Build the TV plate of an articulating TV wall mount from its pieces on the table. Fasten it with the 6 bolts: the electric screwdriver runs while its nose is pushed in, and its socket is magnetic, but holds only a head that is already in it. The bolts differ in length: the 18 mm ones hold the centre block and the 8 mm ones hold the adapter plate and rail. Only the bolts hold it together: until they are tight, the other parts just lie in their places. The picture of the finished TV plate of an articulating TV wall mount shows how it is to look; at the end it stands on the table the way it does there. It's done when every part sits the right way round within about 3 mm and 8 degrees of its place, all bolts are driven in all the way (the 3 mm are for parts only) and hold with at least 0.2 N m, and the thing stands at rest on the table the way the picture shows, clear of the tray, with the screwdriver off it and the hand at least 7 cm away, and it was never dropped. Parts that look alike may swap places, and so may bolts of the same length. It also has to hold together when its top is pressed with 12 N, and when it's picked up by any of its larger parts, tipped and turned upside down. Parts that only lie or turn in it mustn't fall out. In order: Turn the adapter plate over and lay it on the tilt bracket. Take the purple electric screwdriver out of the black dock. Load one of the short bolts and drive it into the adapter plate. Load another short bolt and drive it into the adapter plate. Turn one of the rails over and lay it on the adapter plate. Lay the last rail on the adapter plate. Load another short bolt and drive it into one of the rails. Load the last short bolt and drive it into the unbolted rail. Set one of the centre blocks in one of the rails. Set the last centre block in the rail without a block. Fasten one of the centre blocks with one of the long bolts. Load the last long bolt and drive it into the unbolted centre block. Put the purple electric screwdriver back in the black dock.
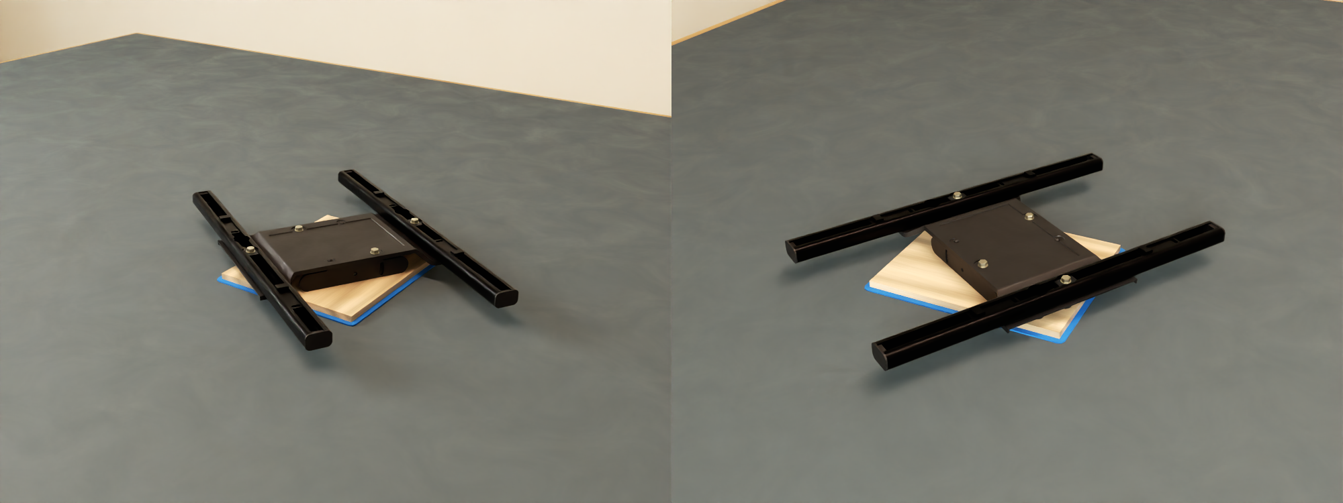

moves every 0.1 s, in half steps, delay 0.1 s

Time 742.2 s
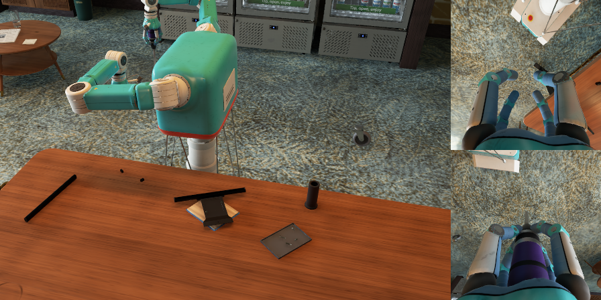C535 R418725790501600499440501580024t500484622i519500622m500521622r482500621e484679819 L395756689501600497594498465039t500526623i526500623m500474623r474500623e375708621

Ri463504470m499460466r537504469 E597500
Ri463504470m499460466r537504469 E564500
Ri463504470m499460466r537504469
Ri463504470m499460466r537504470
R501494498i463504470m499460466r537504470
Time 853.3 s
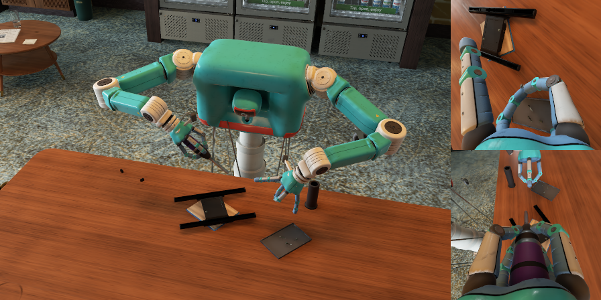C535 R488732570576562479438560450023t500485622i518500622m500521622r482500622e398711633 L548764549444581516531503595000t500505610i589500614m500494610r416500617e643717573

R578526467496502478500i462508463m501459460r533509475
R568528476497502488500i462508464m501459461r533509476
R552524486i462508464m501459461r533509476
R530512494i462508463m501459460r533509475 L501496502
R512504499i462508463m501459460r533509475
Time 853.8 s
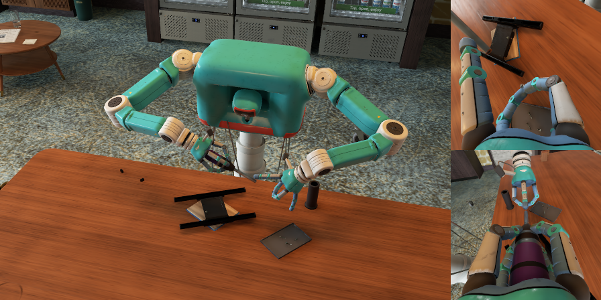C535 R507739562585547476448569450023t500485622i518500622m500521622r482500622e408724623 L547763551438577517527500596000t500505611i589500614m500494611r416500617e645719574

R502498501i462508463m501459460r533509475
Ri462508464m501459461r533509476
Ri462508463m501459461r533509475
Ri462508463m501459460r533509475
Ri462508463m501459460r533509475
Ri462508463m501459460r533509475
Ri462508464m501459461r533509475
Ri462508464m501459461r533509475
Ri462508463m501459460r533509475
Ri462508463m501459460r533509475
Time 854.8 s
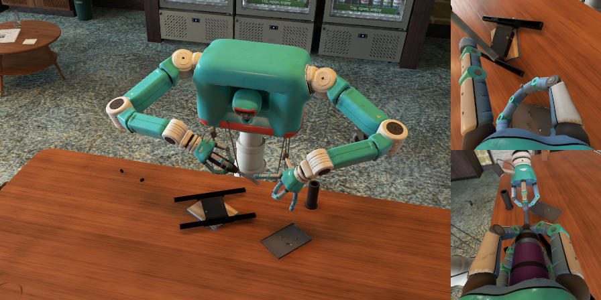C535 R509740562585547476448569450023t500485622i518500622m500521622r482500622e410724622 L547763551438577517527500596000t500505611i589500614m500494611r416500617e645719574

Ri462508464m501459461r533509476
Ri462508464m501459461r533509475
Ri462508463m501459460r533509475
Ri462508463m501459460r533509475
Ri462508464m501459461r533509475
Ri462508464m501459461r533509475
Ri462508463m501459460r533509475
Ri462508463m501459460r533509475
Ri462508464m501459461r533509475
Ri462508464m501459461r533509475
Ri462508464m501459461r533509475
Ri462508464m501459460r533509475
Ri462508464m501459460r533509475
Ri462508464m501459461r533509475
Ri462508464m501459461r534509475
Ri462508464m501459461r534509475
Ri462508464m501459460r534509475
Ri462508464m501459460r534509475
Ri462508464m501459461r534509475
Ri462508464m501459461r534509475
Ri462508464m501459461r534509475
Ri462508464m501459460r534509475
Ri462508464m501459460r534509475
Ri462508464m501459461r534509475
Ri462508464m501459461r534509475
Ri462508464m501459461r534509475
Ri462508464m501459461r534509475
Ri462508464m501459460r534509475
Ri462508464m501459460r534509475 Lt500498498
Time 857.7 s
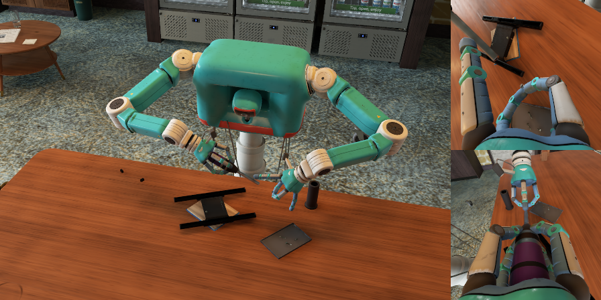C535 R509740562585547476448569450023t500485622i518500622m500521622r482500622e410724622 L547763551438577517527500596000t500505611i589500614m500494611r416500617e645719574

Ri462508464m501459461r534509475
Ri462508464m501459461r534509475
Ri462508464m501459461r534509475
Ri462508464m501459461r534509475
Ri462508464m501459461r534509475
Ri462508464m501459461r534509475
Ri462508464m501459461r534509475
Ri462508464m501459461r534509475
Ri462508464m501459461r534509475
Ri462508464m501459461r534509475
Ri462508464m501459461r534509475
Ri462508464m501459461r534509475
Ri462508464m501459461r534509475
Ri462508464m501459461r534509475
Ri462508464m501459461r534509475
Ri462508464m501459461r534509475
Ri462508464m501459461r534509475
Ri462508464m501459461r534509475
Ri462508464m501459461r534509475
Ri462508464m501459461r534509475
Ri462508464m501459461r534509475
Ri462508464m501459461r534509475
Ri462508464m501459461r534509475
Ri462508464m501459461r534509475
Ri462508464m501459461r534509475
Ri462508464m501459461r534509475
Ri462508464m501459461r534509475
Ri462508464m501459461r534509475
R508498500504502499500i462508464m501459461r534509475
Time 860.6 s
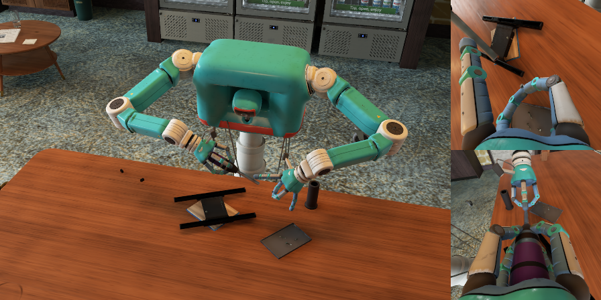C535 R509740562585547476448569450023t500485622i518500622m500521622r482500622e410724622 L547763551438577517527500596000t500505610i589500614m500494610r416500617e645719574

R519504495508504498500i462508464m501459461r534509475
R533508491512506497500i462508464m501459461r534509475
R541510489514508496500i462508464m501459461r534509475
R535510491512506497500i462508464m501459461r534509475
R523506494i462508464m501459461r534509475
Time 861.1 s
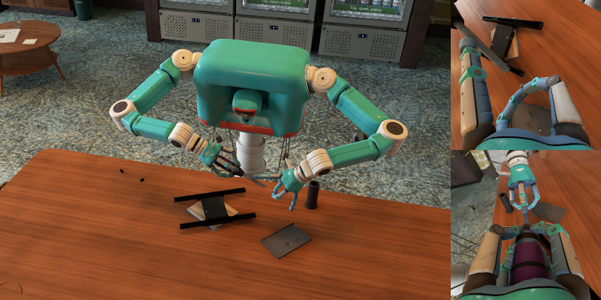C535 R515743559585547476447574458023t500485622i518500622m500521622r482500622e414726618 L547763551438577517527500596000t500505610i589500614m500494610r416500617e645719574

R512500499i462508464m501459461r534509475
Ri462508464m501459461r534509475
R501496502i462508464m501459461r534509475 L501494502
Ri462508464m501459461r534509475
Ri462508464m501459461r534509475
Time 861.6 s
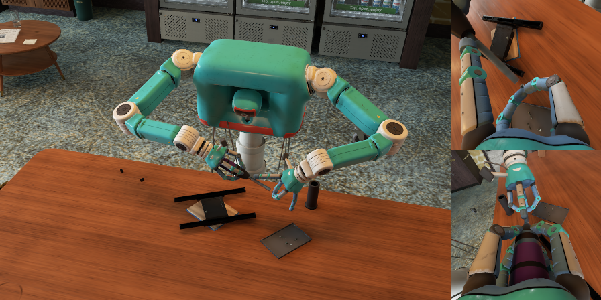C535 R518744558585547477447575460023t500485622i518500622m500521622r482500622e417726616 L547763551438577517527500596000t500505610i589500614m500494610r416500617e645719574

Ri462508464m501459461r534509475
Ri462508464m501459461r534509475
Ri462508464m501459461r534509475
Ri462508464m501459461r534509475
Ri462508464m501459461r534509475
Ri462508464m501459461r534509475
Ri462508464m501459461r534509475
Ri462508464m501459461r534509475
Ri462508465m501459461r534509475
Ri462508465m501459461r534509475
Ri462508465m501459461r534509475
Ri462508465m501459461r534509475
Ri462508465m501459461r534509475
Ri462508465m501459461r534509475
Ri462508465m501459461r534509475
Ri462508465m501459461r534509475
Ri462508465m501459461r534509475
Ri462508465m501459461r534509475
Ri462508465m501459461r534509475
Ri462508465m501459461r534509475
Ri462508465m501459461r534509475
Ri462508465m501459461r534509475
Ri462508465m501459461r534509475
Ri462508465m501459461r534509475
R502496501i462508465m501459461r534509475
R506498500i462508465m501459461r534509475
R508498498i462508465m501459461r534509475
Ri462508465m501459461r534509475
Ri462508465m501459461r534509475
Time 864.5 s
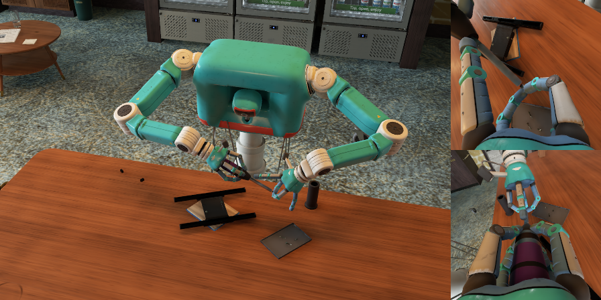C535 R519745558585547477447575460023t500485622i518500622m500521622r482500622e418727616 L547762551438577517527500596000t500505610i589500614m500494610r416500617e645718574

Ri462508465m501459461r534509475
Ri462508465m501459461r534509475
Ri462508465m501459461r534509475
Ri462508465m501459461r534509475
Ri462508465m501459461r534509475
Ri462508465m501459461r534509475 Lt500498499
Ri462508465m501459461r534509475
R501496502i462508465m501459461r534509475
R502496501i462508465m501459461r534509475
R504496501i462508465m501459461r534509475
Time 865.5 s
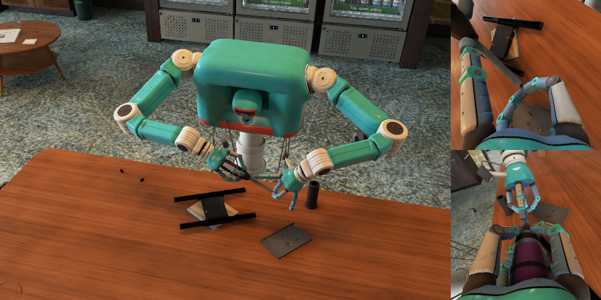C535 R519745558585547477447575460023t500485622i518500622m500521622r482500622e418727616 L547762551438577517527500596000t500505611i589500614m500494611r416500617e645718574

R502496501i462508465m501459461r534509475
R502498501i462508465m501459461r534509475
Ri462508465m501459461r534509475
R502498501i462508465m501459461r534509475
Ri462508465m501459461r534509475
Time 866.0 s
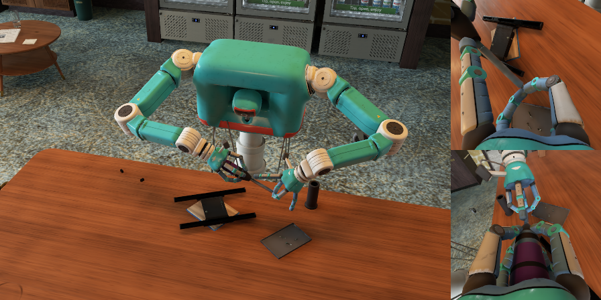C535 R520746558585547477447575460023t500485622i518500622m500521622r482500622e418727615 L547762551438577517527500596000t500505611i589500614m500494611r416500617e645718574

R502498501i462508465m501459461r534509475 Lm500504498
Ri462508465m501459461r534509475 Lt500498498
R502498501i462508465m501459461r534509475
Ri462508465m501459461r534509475
R502496501i462508465m501459461r534509475
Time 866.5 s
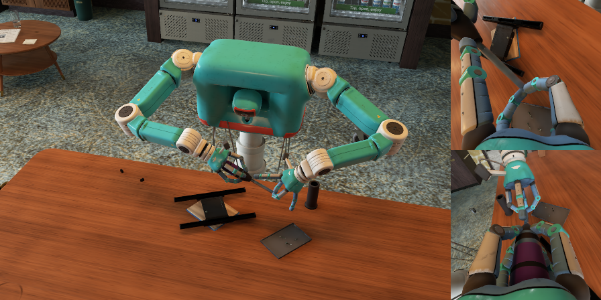C535 R520746557585547477447575460023t500485622i518500622m500521622r482500622e419728615 L547762551438577517527500596000t500505611i589500614m500494611r416500617e645718574

R502496501i462508465m501459461r534509475
R504496501i462508465m501459461r534509475
Ri462508465m501459461r534509475
R503496503i462508465m501459461r534509475
Ri462508465m501459461r534509475
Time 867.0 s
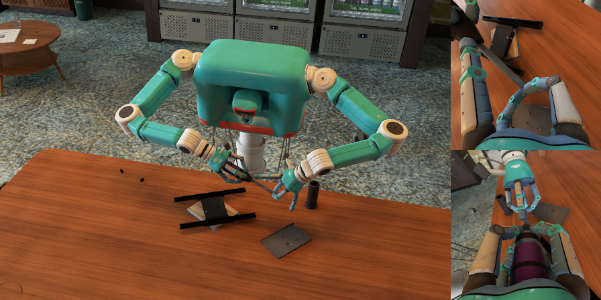C535 R521747557585548477447575460023t500485622i518500622m500521622r482500622e419728615 L547762551438577517527500596000t500505611i589500614m500494611r416500617e645718574

Ri462508465m501459461r534509475
Ri462508465m501459461r534509475
Ri462508465m501459461r534509475
Ri462508465m501459461r534509475
Ri462508465m501459461r534509475 Lm500504497
Ri462508465m501459461r534509475
R495492503i462508465m501459461r534509475 Lt500498499
R487488505i462508465m501459461r534509475e487490505
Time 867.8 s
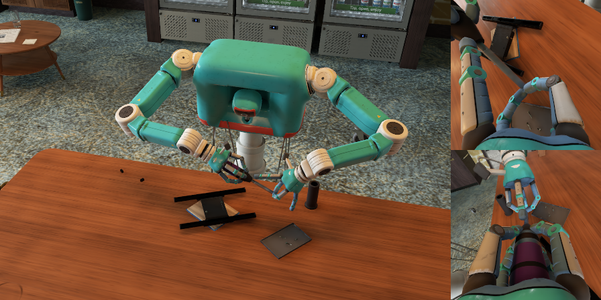C535 R521747557585548477447575460023t500485622i518500622m500521622r482500622e419728615 L547763551438577517527500596000t500505611i589500614m500494611r416500617e645718574

R479484507i462508465m501459461r534509474
R477482508i462508465m501459461r534509474
R485486506i462508465m501459461r534509475 L501498502
Ri462508465m501459461r534509475 Lt500498499
R502498501i462508465m501459461r534509474
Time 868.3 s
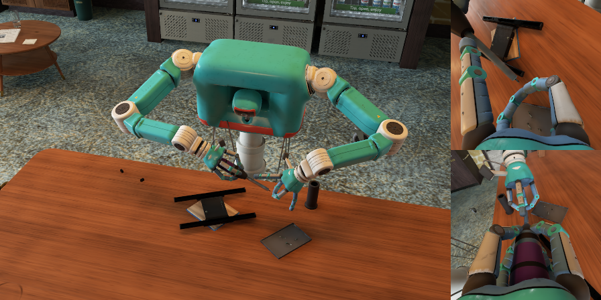C535 R517744559585547477447575460023t500485622i518500622m500521622r482500622e415726617 L547762551438577517527500596000t500505611i589500614m500495610r416500617e645718574

R502498501i462508465m501459461r534509474
Ri462508465m501459461r534509474
Ri462508465m501459461r534509474
Ri462508465m501459461r534509474
Ri462508465m501459461r534509474
Ri462508465m501459461r534509474
Ri462508465m501459461r534509474
Ri462508465m501459461r534509474
Ri462508465m501459461r534509474
Ri462508465m501459461r534509474
Ri462508465m501459461r534509474
Ri462508465m501459461r534509474
Ri462508465m501459461r534509474
Ri462508465m501459461r534509474
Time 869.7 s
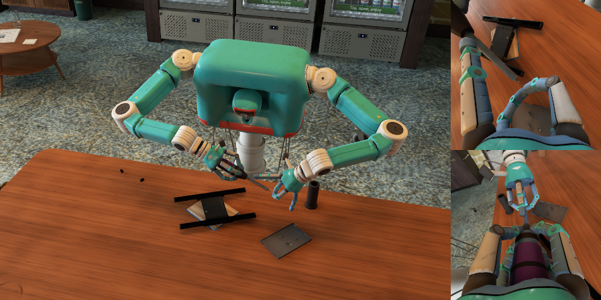C535 R517745559585547477447575460023t500485622i518500622m500521622r482500622e416726617 L547763551438577517527500596000t500504611i589500614m500495610r416500617e645719574

Ri462508465m501459461r534509474
Ri462508465m501459461r534509474
Ri462508465m501459461r534509474
Ri462508465m501459461r534509474
Ri462508465m501459461r534509474
Ri462508465m501459461r534509474
Ri462508465m501459461r534509474
Ri462508465m501459461r534509474
Ri462508465m501459461r534509474
Ri462508465m501459461r534509474
Ri462508465m501459461r534509474
Ri462508465m501459461r534509474
Ri462508465m501459461r534509474
Ri462508465m501459461r534509474
Ri462508465m501459461r534509474
Ri462508465m501459461r534509474
Ri462508465m501459461r534509474
Ri462508465m501459461r534509474
Ri462508465m501459461r534509474
Ri462508465m501459461r534509474
R497492503i462508465m501459461r534509474 Lt500496497m500506496r499500500
R483486506i462508465m501459461r534509474 Lt500490492m500515488
R471478508501500504500i462508465m501459461r534509474 L501496502502498499500t500485485i499500500m500522477r502500501
R468478498506500515500i462508465m501459461r534509474 L502496499507490496500t500483483i498500502m500524473r502500501
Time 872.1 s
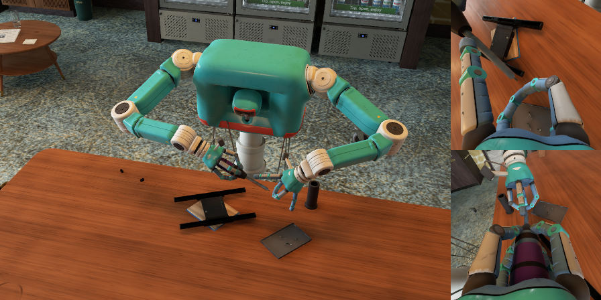C535 R515744559585547477447575460023t500485622i518500622m500521622r482500622e414726618 L547763551438577517527500596000t500503610i589500614m500496610r414500617e645719574

R472478487509502527500i462508465m501459461r534509474 L505496495512482491500t500485485i495500503m500523476r504500502
R479484481510502530500i462508465m501459461r534509474 L508496492518476489500i494500504r505500503
R480486478510502532500i462508465m501459461r534509474 L506496492520472489500t500484483m500524473r505500503
R484486479510502532500i462508465m501459461r534509474 L504498493519472487500i495500503m500525472r504500502
R484484477509502533500i462508465m501459461r534509474 L506498492517470487500t500485485i495500503m500523476r504500502
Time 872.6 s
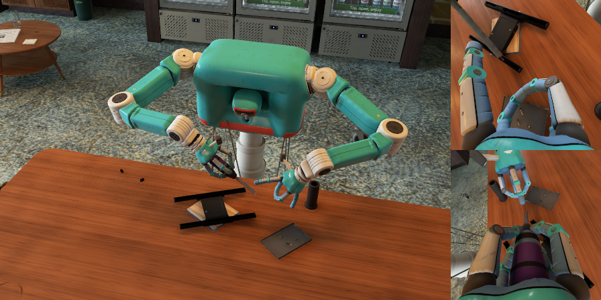C535 R508741556574564480433566466023t500485622i518500622m500520622r482500622e414713613 L548763549441579517512488599000t500503610i584500618m500496610r419500620e644717573

R484486479509502533500i462508465m501459461r534509474 L506496492517470487500i497500502
R484486479510504532500i462508465m501459461r534509474 L506496492518472489500t500483483i498500501m500524473
R486486479510504532500i462508465m501459461r534509474 L504498493518470489500t500483482i500500499m500525472r501500500
R486488479509502533500i462508465m501459461r534509474 L504498493517470487500t500483483i502500499
R486488479509502533500i462508465m501459461r534509474 L506498492515470488500t500489488i507500496m500519481r494500497
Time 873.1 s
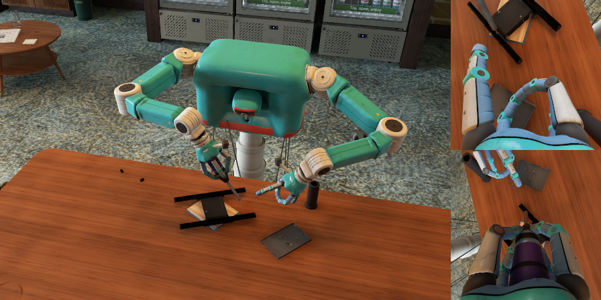C535 R503739549547587486414543474023t500485622i518500622m500520622r482500622e423699605 L549763546446583515480470593000t500503610i579500621m500496610r424500622e643715572

R484488479509504535500i462508465m501459461r534509474 L507498494515470488500t500498496i511500493m500506494r485500491
R484488479509504535500i462508465m501459461r534509474 L507498494516470490500t500505500i512500491m500496500r484500490
R486488479509504533500i462508465m501459461r534509474 L506498492516470490500t500506501i509500493m500495501r486500490
R486492479509502533500i462508465m501459461r534509474 L506500492515468488500i508500494r491500493
R487498481508502531500i462508465m501459461r534509474 L504498493515468488500t500502501m500497501
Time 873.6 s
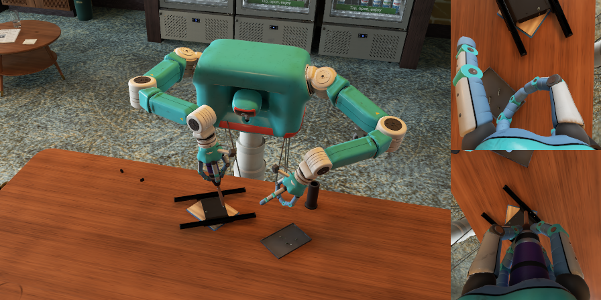C535 R498737543517598494403516479023t500485622i518500622m500520622r482500622e438689598 L551763544451586514451460577000t500507610i592500612m500494610r409500613e641712570

R488520487506502523500i462508465m501459461r534509474 L505498495514470490500
R492540492502502516500i462508465m501459461r534509474e527510493 L506498492514470490500
R497544497i462508465m501459461r534509474 L506498492513468488500m500499500
R500530500t500519488i462508465m501459461r534509474 L504498493512468489500
R501518504i462508465m501459461r534509474 L507502494514468490500
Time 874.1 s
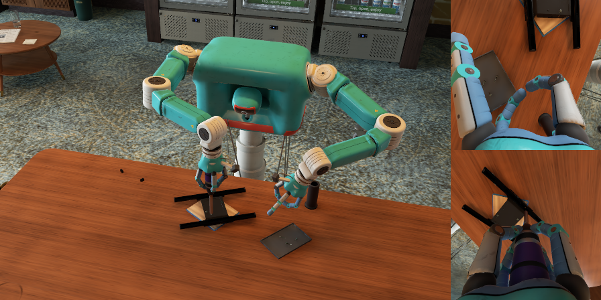C535 R495744539498600498402498481023t500485622i518500622m500520622r482500622e448689595 L553764541457590512426458553005t500509611i596500609m500491611r404500609e639709569

R501500502500500500500i462508465m501459461r534509474 L506496490512466491500t500501500m500499500
Ri462508465m501459461r534509474 L507496494512468489500
Ri462508465m501459461r534509474 L507496494512468489500
Ri462508465m501459461r534509474 L504498493512468491500
Ri462508465m501459461r534509474 L504498493510466491500t500501500
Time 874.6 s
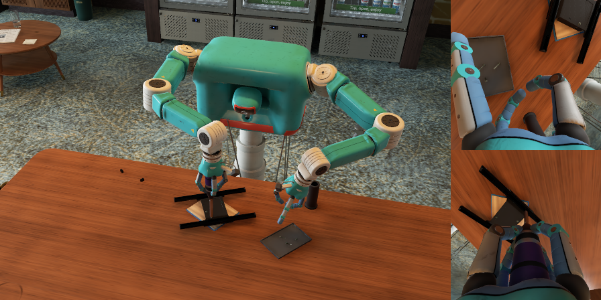C535 R495747539498600499402498481023t500485622i518500622m500520622r482500622e448691595 L554764539462592511412461525006t500510611i596500609m500490611r404500609e638708568

Ri462508465m501459461r534509474 L506498492510466489500
Ri462508465m501459461r534509474 L506498492510466489500
R501494502i462508465m501459461r534509474 L504498493510468491500
Ri462508465m501459461r534509474 L505498495510466491500m500499500
Ri462508465m501459461r534509474 L507498494508466490500
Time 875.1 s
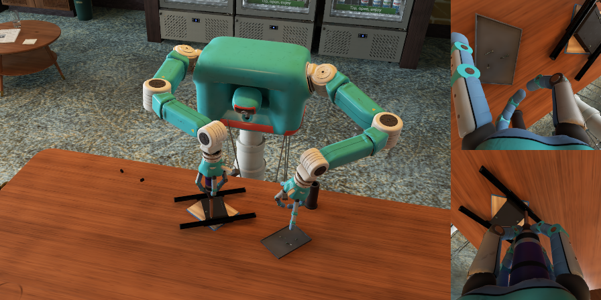C535 R495747539498600499402498481023t500485622i518500622m500520622r482500622e448691595 L556765536468594509406469489007t500511611i596500609m500490611r404500609e636707566

Ri462508465m501459461r534509474 L506498492508466490500
Ri462508465m501459461r534509474 L504498493508466492500
Ri462508465m501459461r534509474 L506498492508466492500t500501500m500499500
Ri462508465m501459461r534509474 L506498492506466490500
Ri462508465m501459461r534509474 L506498492506466490500
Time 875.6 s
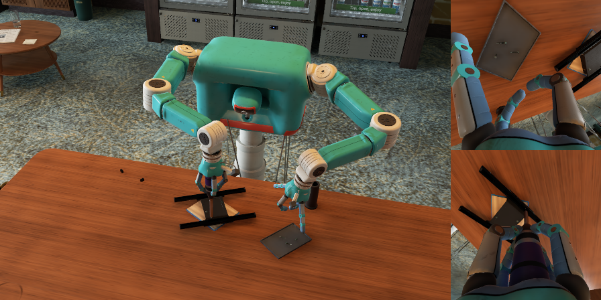C535 R495747539498600499402498481023t500485622i518500622m500520622r482500622e448691595 L557765533474596508412480456009t500511611i596500609m500489611r404500609e634706565

Ri462508465m501459461r534509474 L506498492506466490500
Ri462508465m501459461r534509474 L504498493506466492500
Ri462508465m501459461r534509474 L504498493506464492500
Ri462508465m501459461r534509474 L506498492504464491500t500501500m500499500
Ri462508465m501459461r534509474 L506498492504466491500
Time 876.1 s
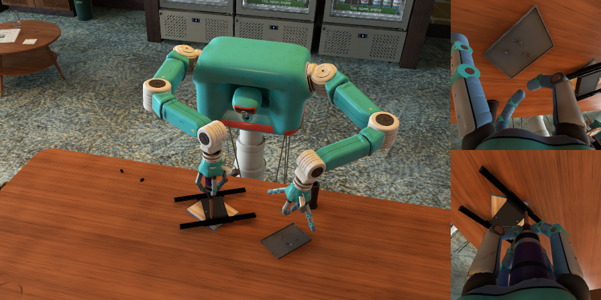C535 R495747539498600499402498481023t500485622i518500622m500520622r482500622e448691595 L559766531480598506430490429010t500512611i596500609m500488611r404500609e632705564

Ri462508465m501459461r534509474 L506498492504466493500
Ri462508466r534509474 L506498492504464493500
Ri462508466r534509474 L506498492502464491500
Ri462508466r534509474 L505498495502466491500
Ri462508466r534509474 L505498495502466493500t500501500m500499500
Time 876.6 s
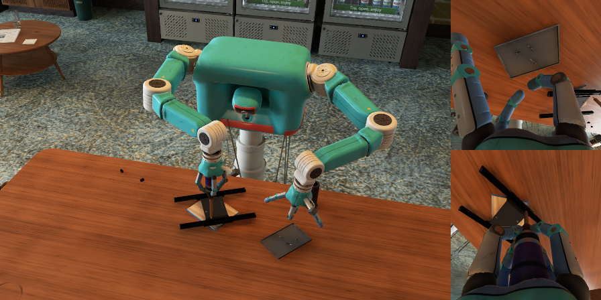C535 R495747539498600499402498481023t500485622i518500622m500520622r482500622e448691595 L561766528487599504458498409012t500513612i596500609m500488611r404500609e630704563

Ri462508466r534509474 L506498492502464493500
Ri462508466r534509474 L506498492502464493500
Ri462508466r534509474 L506498492500464492500
Ri462508466r534509474 L506498492500464492500
Ri462508466r534509474 L506498492500466494500
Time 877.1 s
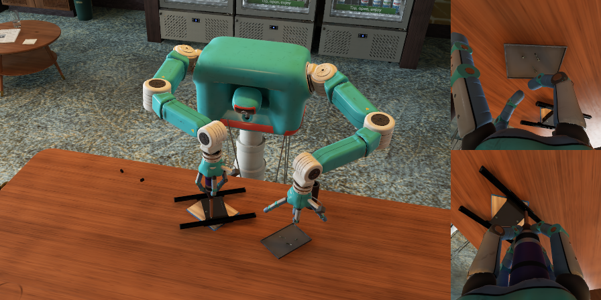C535 R495747539498600499402498481023t500485622i518500622m500520622r482500622e448691595 L563766525493600502491502400014t500514612i596500609m500487611r404500609e628704562

Ri462508466r534509474 L504498493500466494500
Ri462508466r534509474 L504502493498464494500
Ri462508466r534509474 L505512495498466494500m500499500
Ri462508466r534509474 L505532497498476494500e490510494
Ri462508466r534509474e500498500 L501550498499484496500
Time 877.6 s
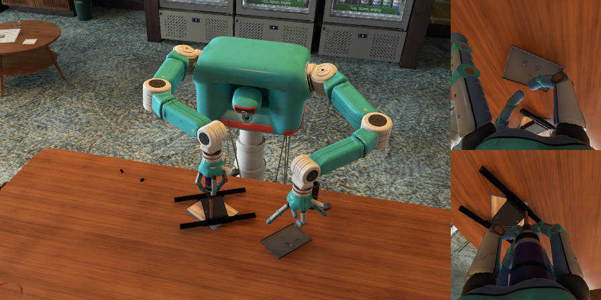C535 R495747539498600499402498481023t500485622i518500622m500520622r482500622e448691595 L564768523498600501524501403014t500514612i596500609m500487611r404500609e626704561

Ri462508466r534509474 L500548500t500501500
Ri462508466r534509474 L501534502
Ri462508466r534509474 L503522503
Ri462508466r534509474
Ri462508466r534509474
